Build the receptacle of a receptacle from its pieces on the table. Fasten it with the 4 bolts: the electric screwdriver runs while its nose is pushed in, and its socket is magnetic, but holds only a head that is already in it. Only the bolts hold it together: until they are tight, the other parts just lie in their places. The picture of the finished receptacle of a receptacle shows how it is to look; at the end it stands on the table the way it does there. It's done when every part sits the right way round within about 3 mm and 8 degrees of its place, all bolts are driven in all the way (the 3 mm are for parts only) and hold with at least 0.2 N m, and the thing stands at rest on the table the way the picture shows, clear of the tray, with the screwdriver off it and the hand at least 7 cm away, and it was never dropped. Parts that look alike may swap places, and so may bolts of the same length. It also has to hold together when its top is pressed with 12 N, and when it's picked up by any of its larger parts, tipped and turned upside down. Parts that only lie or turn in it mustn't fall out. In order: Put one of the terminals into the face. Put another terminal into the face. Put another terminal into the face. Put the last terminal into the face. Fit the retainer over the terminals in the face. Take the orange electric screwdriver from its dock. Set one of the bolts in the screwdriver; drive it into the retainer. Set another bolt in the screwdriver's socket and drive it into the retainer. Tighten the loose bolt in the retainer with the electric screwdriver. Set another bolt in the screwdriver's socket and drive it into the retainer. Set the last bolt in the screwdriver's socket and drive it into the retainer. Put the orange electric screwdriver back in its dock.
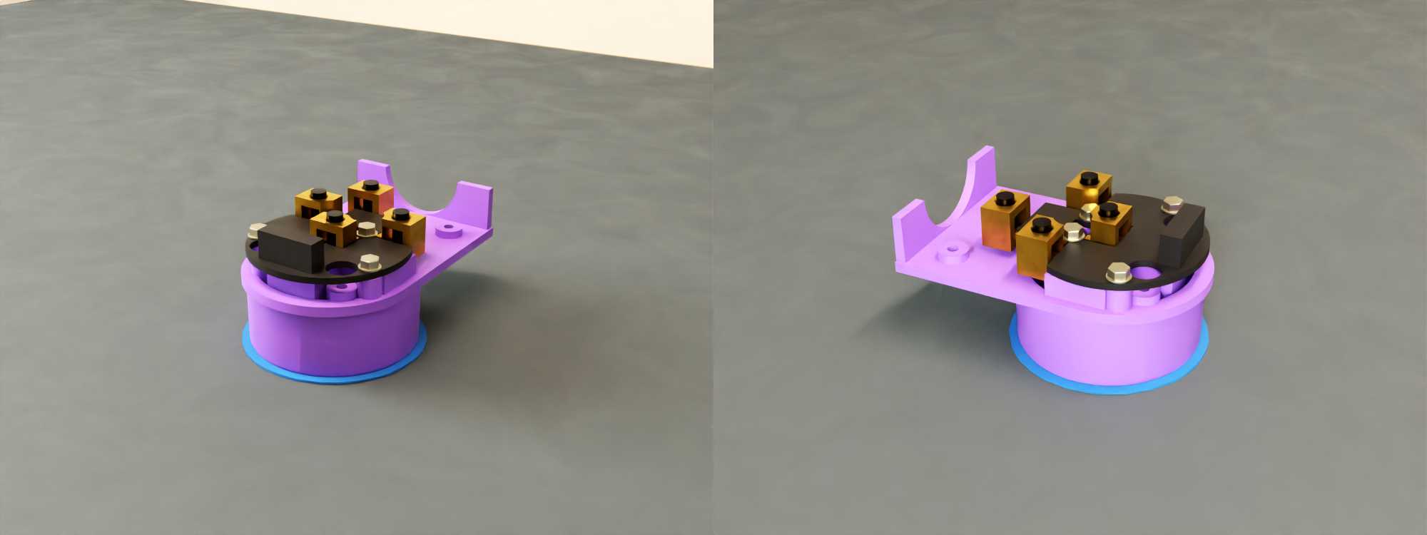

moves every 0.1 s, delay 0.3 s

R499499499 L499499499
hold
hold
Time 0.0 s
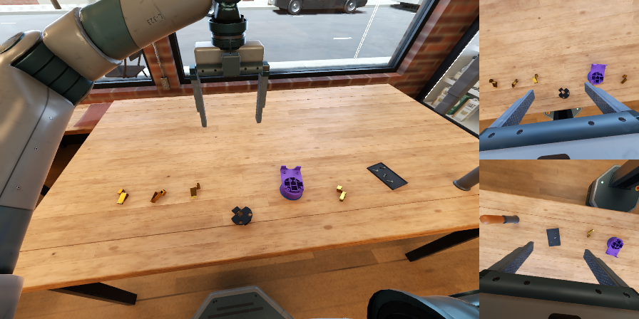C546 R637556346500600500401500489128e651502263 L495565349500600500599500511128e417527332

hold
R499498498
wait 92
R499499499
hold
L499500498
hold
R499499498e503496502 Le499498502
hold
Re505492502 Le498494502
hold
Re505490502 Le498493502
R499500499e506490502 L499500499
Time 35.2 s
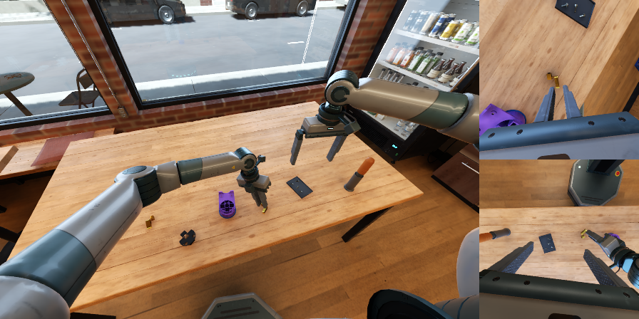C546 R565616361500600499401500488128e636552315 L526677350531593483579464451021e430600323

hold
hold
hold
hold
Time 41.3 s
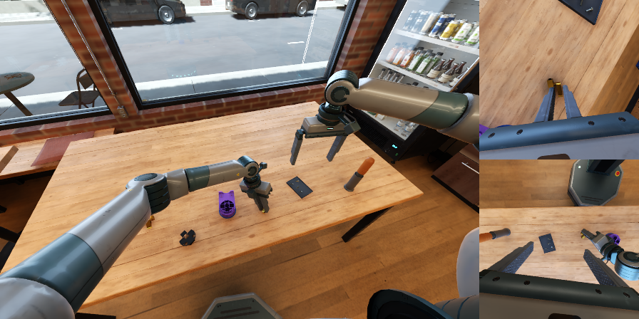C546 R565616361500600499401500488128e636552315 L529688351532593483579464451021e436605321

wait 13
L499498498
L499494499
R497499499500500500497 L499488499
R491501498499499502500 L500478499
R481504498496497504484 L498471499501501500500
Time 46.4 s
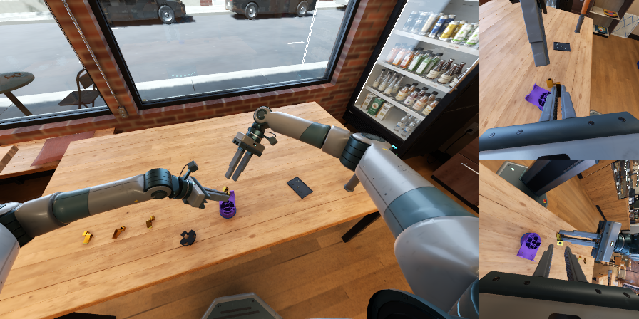C546 R491638358451567444434430474029e588586339 L488648344566570526557476421009e366597292

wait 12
R499500498
R497503495
R494506491
R491510487500500501500
R489513485
R489513485
R491511487
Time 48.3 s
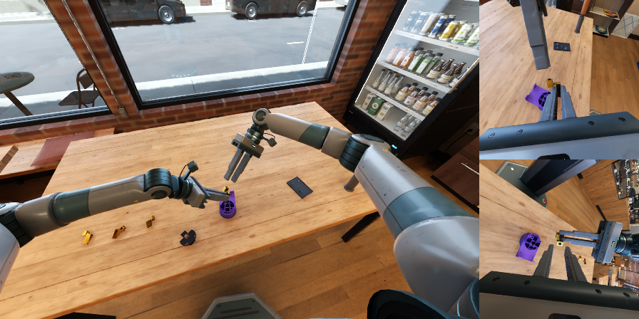C546 R490639356451567444434430474029e588586339 L488648344566571526557476421009e366597292

R493508491
R496505495
R498502497
hold
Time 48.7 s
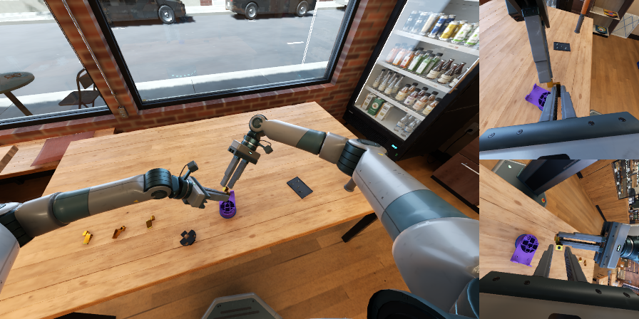C546 R487643352450566444434429474029e587590338 L488648344566570526557476421009e366597292

R500499498500500500472
hold
hold
hold
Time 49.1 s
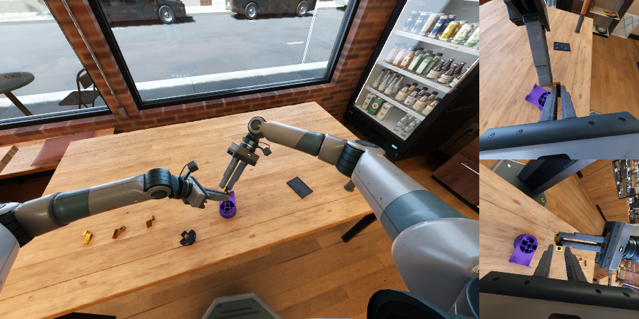C546 R486644352450566444434429474029e587591337 L488648344566570526557476421009e366597292

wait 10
L501499499500500500515
L501499499500500500511
hold
hold
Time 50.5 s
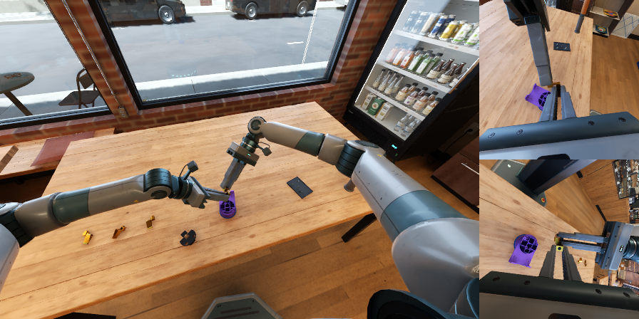C546 R486644352450566444434429474016e587591337 L488648344566570526557476421009e366597292

L500499499
hold
L499497499
L494491497
L486482493
L478474490
L473469488
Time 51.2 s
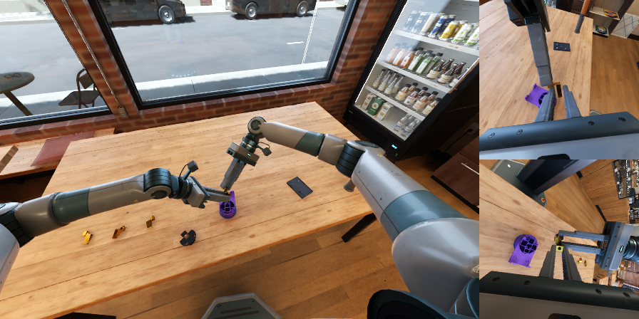C546 R486644351450566444434429474016e587591337 L488648344566570526557476421020e366596292

L475472489
L481478491
L489486494
hold
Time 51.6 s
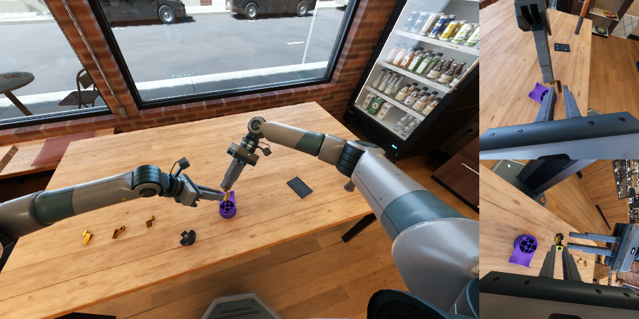C546 R486644351450566444435429474016e587591337 L482641342566570526557476421020e360591288

hold
hold
hold
hold
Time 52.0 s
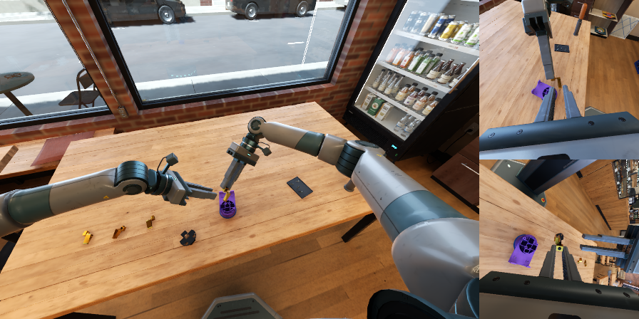C546 R486644352450566444434429474016e587591338 L476636340566570526557476421020e356586285

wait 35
R501500500500500499500 L500499499
R500502501502502496500e497492504 L494501498496497500500
R499506504506504491500 L486503497491493499500
R498512508511508482500 L472507496483485499500
R498518512517512475500 L460510494475478498500
R497524516522516468500 L448514493468471498500
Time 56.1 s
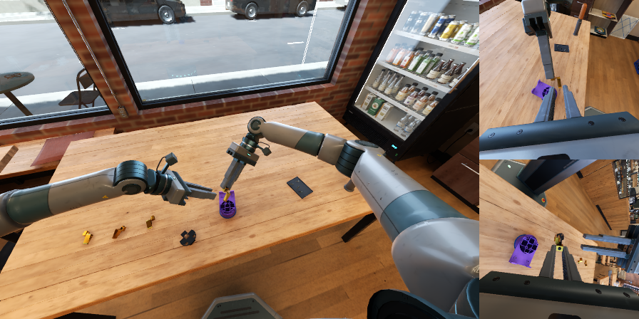C546 R486645352451567444434430474016e586590338 L476636340566571526557475422020e355586285

R497527519525519466500 L442517492464467499500
R497529521527520467500 L438518491463464500500
R497529520526520470500 L437519491463463501500e485484479
R498528516522516477500 L437520491464462502500
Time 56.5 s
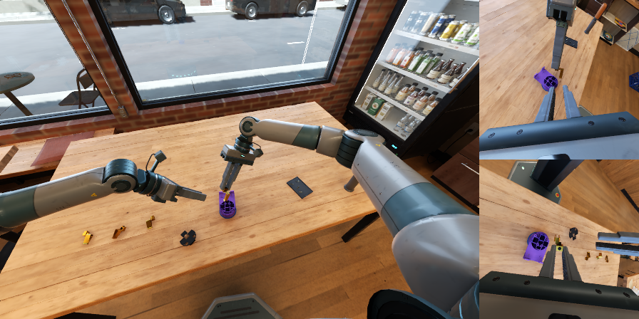C546 R485650355464585461416452474016e584582341 L464639339562575522571458443020e350584279

R499526511517512484500 L438520491465461503504
R500523506510507491500 L438520492466460505500
R500519502 L438519492466459506500
R500512500 L437518492468458508497
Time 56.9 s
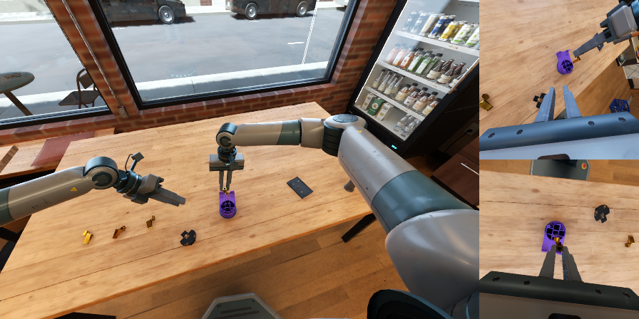C546 R484660362492599491401491486016e570574346 L444646336555583512584445497020e345579271

R500507499 L437518492469458509500
L436519491471457510500
L436520491472456511500e497493498
Re497498501 L437520490473456513500
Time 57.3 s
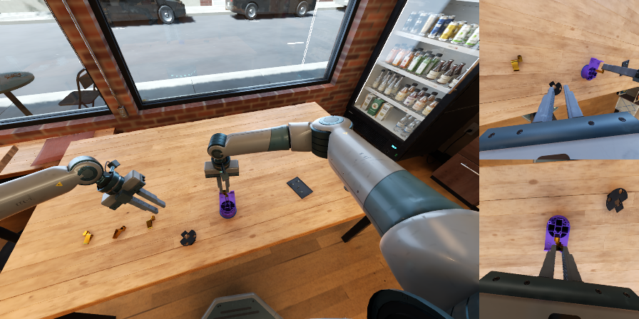C546 R484667363500600500400500492016e564577346 L424652334546589502574460554021e342576266

L438518490474456514500
L438518490475456516500
L437518490477455517500
L438519491478455518500
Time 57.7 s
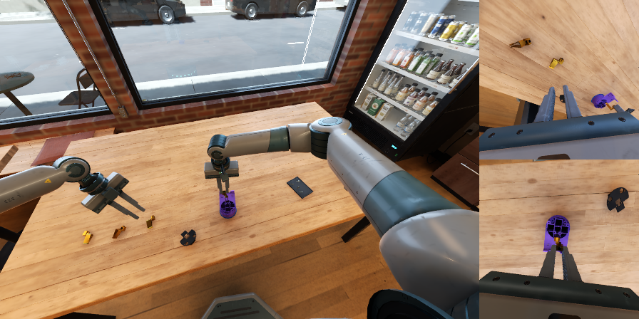C546 R484668363500600500400500492016e564577346 L403659332537593493540491591021e341573264

L438518492480455519500
L438518492481455521500
L438518493482455522500
L437519492484455523500
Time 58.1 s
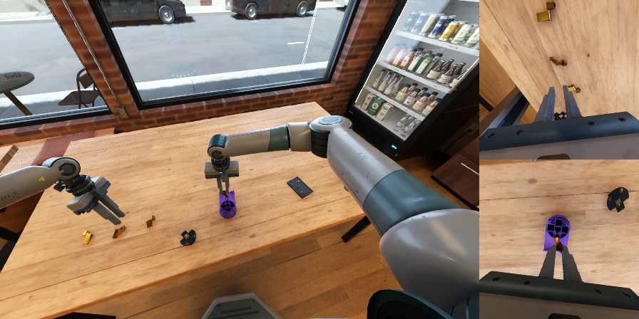C546 R484668363500600500400500492016e564576346 L382665329526595483490520597021e341572264

L436518491486455524500
L436518490487455526500
L438517490488456527500
L444516492490460525500
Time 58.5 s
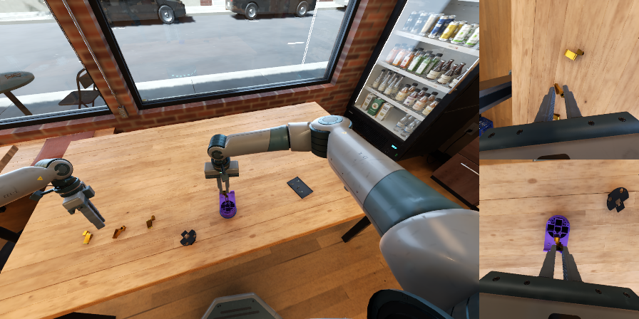C546 R484668363500600500400500492016e564576346 L361672327515595473439531573021e342574267

L451514494492466523500
L464510495495475517500
L477506497497484512500
L488502497499492507500
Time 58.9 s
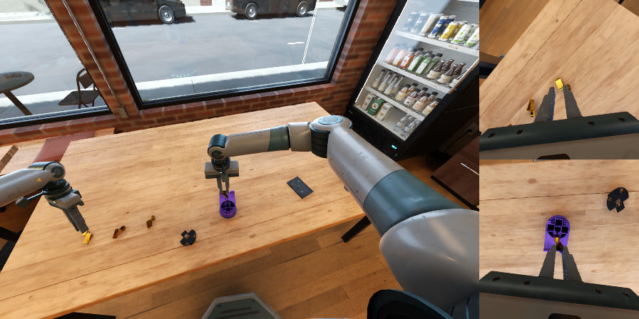C546 R484668363500600500400500492016e564576346 L341678325505593464406516529021e345577272

hold
hold
hold
hold
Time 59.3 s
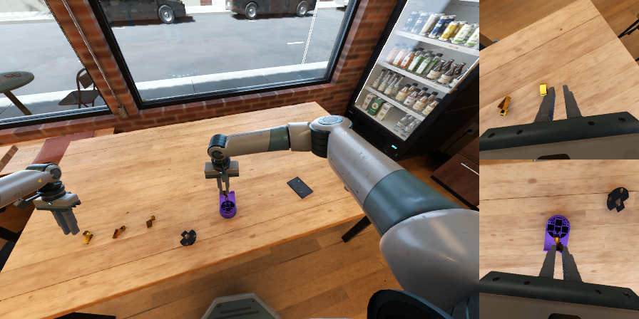C546 R484668363500600500400500492016e564576346 L331681324499592460400501505021e348579276

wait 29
R502499499
R502501500
R502502500
R502503500
R502503499501499500500
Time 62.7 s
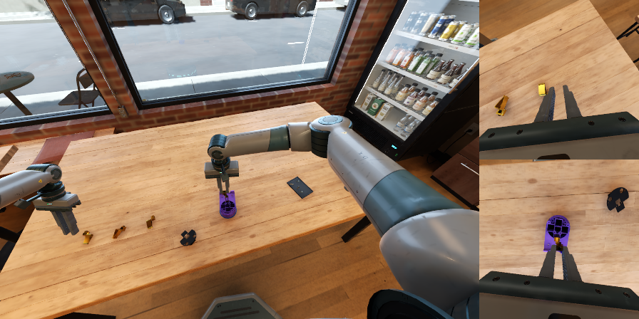C546 R484668363500600500400500492016e564576346 L330681324498592460400500505021e348579276

R502503499
R501502499
R501502499500500500500
hold
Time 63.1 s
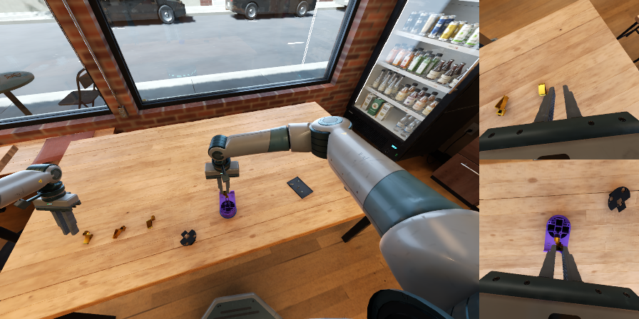C546 R484669364500600500400500492016e564577346 L330681324498592460400500505021e348579276

R501502499
R501502499
R501503499
R501504499
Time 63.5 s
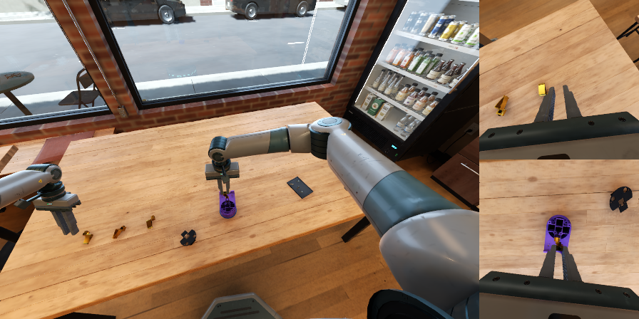C546 R484670364500600501400500491016e564577346 L330681324498592460400500505021e348579276

R501505499
R501506499
R500507499
R501507499
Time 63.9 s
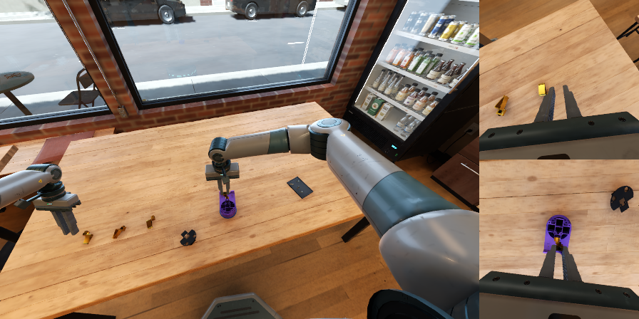C546 R484671364500600501400500491016e564578346 L330681324498592460400500505021e348579276

R501506499
R501506499
R501506499
R501506499
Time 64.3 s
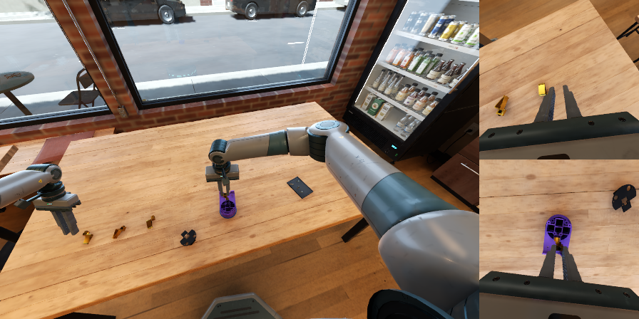C546 R484674364500600500400500491016e563580345 L330681324498592460400500505021e348579276

R502506499
R502506499
R501505499
R501504499
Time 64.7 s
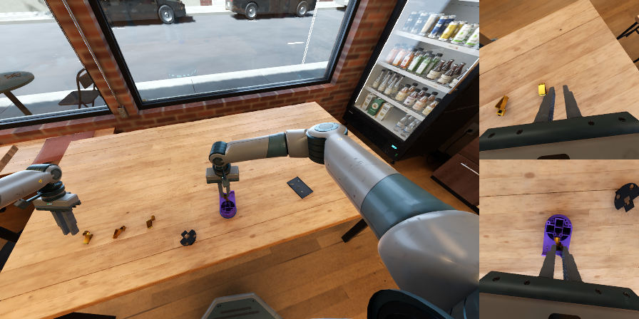C546 R484676364500600500400501491016e563581345 L330681324498592460400500505021e348579276

R500503499
R500503499 L501499499
R500503499
R501502499
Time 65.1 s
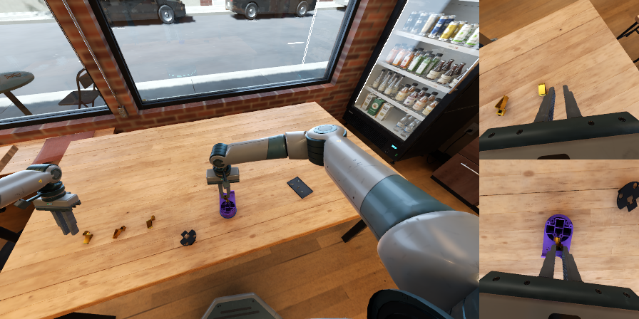C546 R484678364500600500400500491016e563582345 L330681324498592460400500505021e348579276

R501502499
R501499499
hold
hold
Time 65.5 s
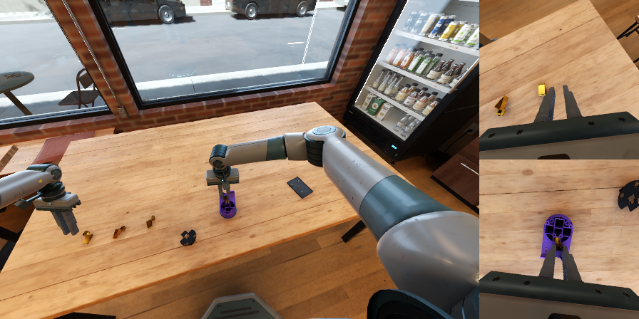C546 R484679364500600501400501491016e562583344 L330681324498592460400500505021e348579276

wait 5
R501499499500500500515
R501498499500500500507
R501497499
hold
R502494500
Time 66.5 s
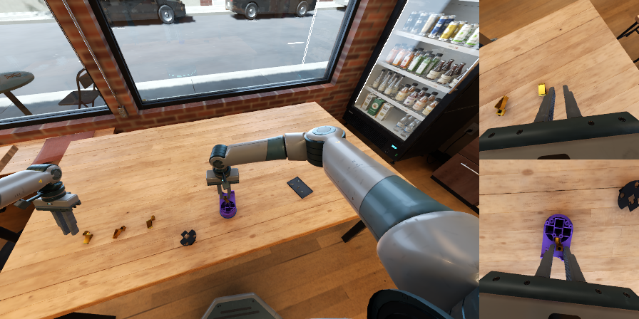C546 R484679364500600501400501491031e562583344 L330681324498592460400500505021e348579276

R502489499
R502480499
R501471499
R501465499
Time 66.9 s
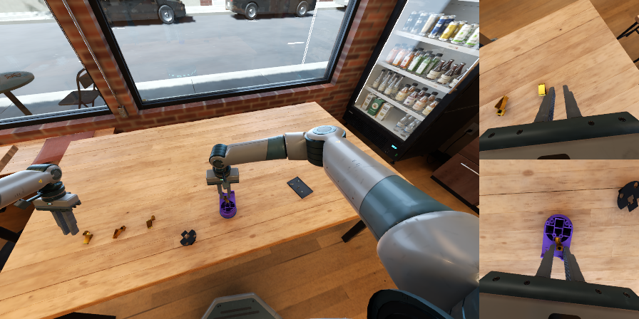C546 R484678364501600500400501491023e562583344 L330681324498592460400500505021e348579276

R501464500
R501471500
R501483499
hold
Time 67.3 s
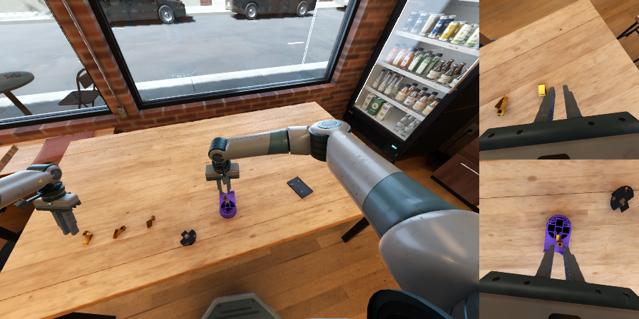C546 R484669364500600501400500491023e564579346 L330681324498592460400500505021e348579276

hold
R501499499
hold
hold
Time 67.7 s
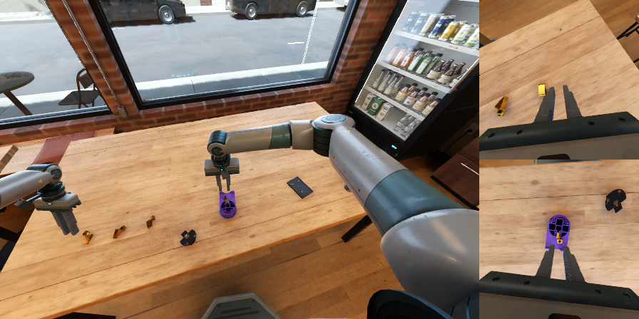C546 R484664364501600501400501491023e565575346 L330681324498592460400500505021e348579276

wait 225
L504497502
L507496506500499500500
L513494514501498501500
L519493522501497501500
L521496523501497501500
L519501518
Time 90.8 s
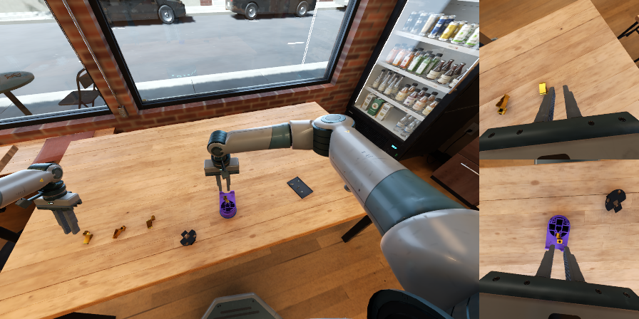C546 R484664364501600500400501491023e565575347 L331681325498592460400500504021e348579276

L513509508
L507516498
L503519492
L501519490
